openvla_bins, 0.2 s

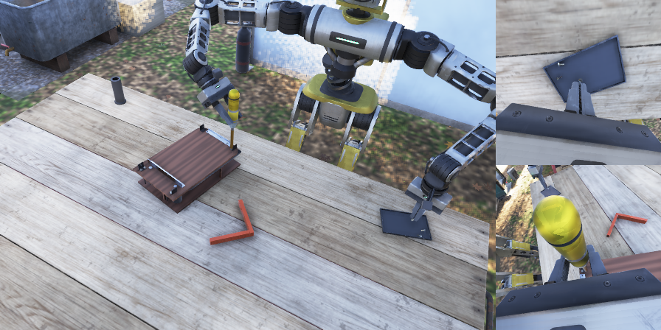R -45 -150 1165, 57 81 12, -62 53 -58, 33. L 521 157 1137, -6 71 70, -71 -52 48, 2. Base. Camera 921, 6 -71 -70

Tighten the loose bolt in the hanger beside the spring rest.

128 127 127 128 128 128 55 128 128 128 128 128 128 0 128 128 128
